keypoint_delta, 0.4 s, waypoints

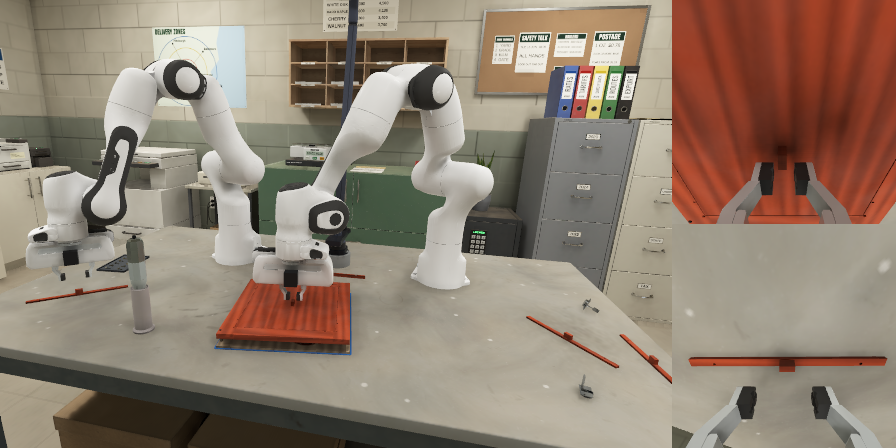R -717 434 1013, 0 100 0, 87 0 49, 48. L -96 432 913, 0 100 0, 100 0 -4, 17. Camera 494, 1 25 97, 100 -3 0

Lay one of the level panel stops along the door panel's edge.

R500500500 L549473467530500494469500510
